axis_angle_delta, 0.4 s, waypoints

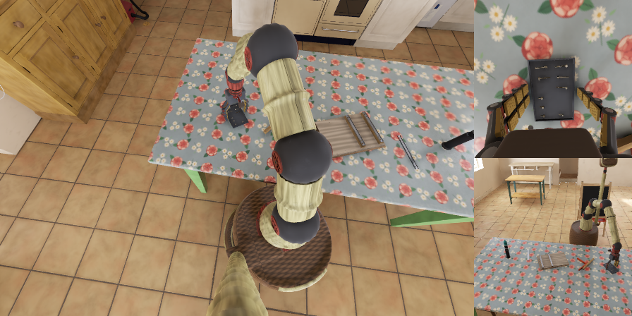R 651 -24 777, 1 0 -100, 9 -100 0, 107. Base. Camera 35 172 1623, 38 -13 -92, -31 -95 0

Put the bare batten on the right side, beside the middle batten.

position: 0.0 0.0 0.6; rotation: -0.11 -0.54 0.84 0.3; gripper: 10.7
base: 0.0 0.1 0.0
